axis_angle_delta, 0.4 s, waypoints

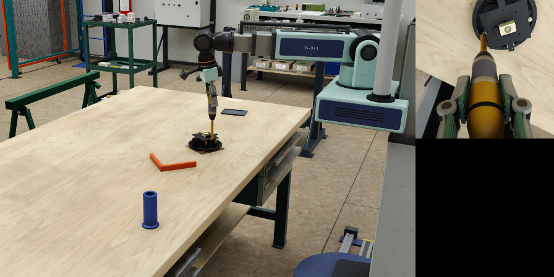R 542 163 959, -12 -12 -98, 64 -77 1, 30. Base. Camera -200 1900 1488, 38 -86 -34, -91 -41 2

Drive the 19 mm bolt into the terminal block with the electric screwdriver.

position: 0.2 0.0 -0.4; rotation: -0.19 -0.98 -0.10 0.6; gripper: 0.0
base: 0.0 0.0 0.0
